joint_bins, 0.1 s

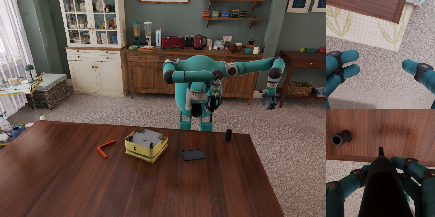R joints 100 22 -67 93 -86 96 -5, 368 74 258, -1 -1 -100, 12 -99 1, 21, tips 0 -19 146, 12 22 146, -12 16 147. L joints 15 104 -1 114 105 -90 38, 330 438 273, 0 0 -100, -98 -18 0, 60, tips 0 39 138, 12 -38 138, -12 -38 138. Torso joints 486. Base. Camera 1699 -136 922, -89 -8 -46, -10 100 1

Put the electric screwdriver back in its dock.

128 129 128 129 128 128 128 13 128 128 128 128 128 128 128 128 128 132 127 125 128 127 127 129 121 128 128 128 128 128 128 128 128 128 128 128 138 128
